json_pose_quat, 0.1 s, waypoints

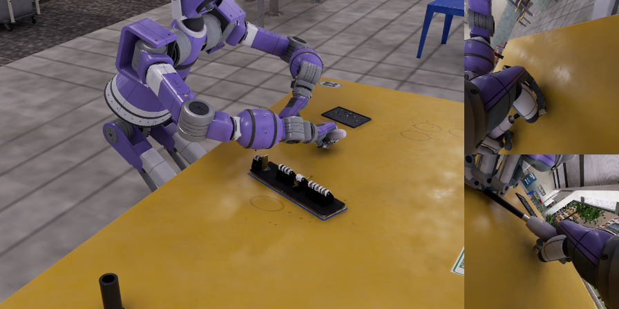R 613 46 3, 37 38 -85, 1 91 42, 0, tips 35 64 102, 20 38 67, 5 37 67, -10 35 60. L 460 58 -3, 28 -11 -95, 34 94 0, 0, tips 19 -41 105, 19 -53 106, 7 -45 63, -10 -43 56. Base. Camera 1275 -1522 905, -49 73 -48, 84 54 -3
{"right": {"position": [0.613, 0.046, 0.003], "rotation": [0.184, 0.046, 0.960, 0.208], "gripper": 0.000, "thumb": [0.035, 0.064, 0.102], "index": [0.020, 0.038, 0.067], "middle": [0.005, 0.037, 0.067], "ring": [-0.010, 0.035, 0.060]}, "left": {"position": [0.460, 0.058, -0.003], "rotation": [0.148, 0.172, 0.973, -0.029], "gripper": 0.000, "thumb": [0.019, -0.041, 0.105], "index": [0.019, -0.053, 0.106], "middle": [0.007, -0.045, 0.063], "ring": [-0.010, -0.043, 0.056]}, "base": [0.000, 0.000, 0.000]}

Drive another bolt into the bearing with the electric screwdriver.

{"right": {"position": [0.609, 0.048, 0.005], "rotation": [0.188, 0.043, 0.959, 0.205], "thumb": [0.034, 0.065, 0.101], "index": [0.020, 0.047, 0.057], "middle": [0.005, 0.047, 0.060], "ring": [-0.011, 0.044, 0.054]}, "left": {"position": [0.463, 0.059, -0.003], "rotation": [0.150, 0.167, 0.974, -0.027], "thumb": [0.019, -0.045, 0.103], "index": [0.020, -0.050, 0.105]}}
